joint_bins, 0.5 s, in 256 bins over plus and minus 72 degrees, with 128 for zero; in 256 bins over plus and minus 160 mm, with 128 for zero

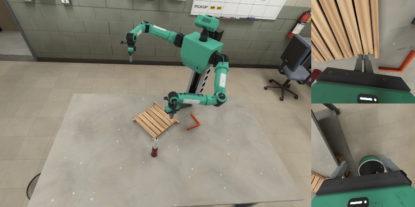R joints 109 68 -100 99 -82 96 -106, 558 -441 252, -1 0 -100, -69 -73 1, 106. L joints 71 34 -69 78 66 -100 109, 699 259 87, 2 13 -99, -94 35 3, 6. Torso joints 569. Base. Camera 1427 716 1127, -51 -46 -73, -72 69 8

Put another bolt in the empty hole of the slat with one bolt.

128 128 128 128 128 128 128 246 133 114 115 106 109 132 124 0 129 128 128 128
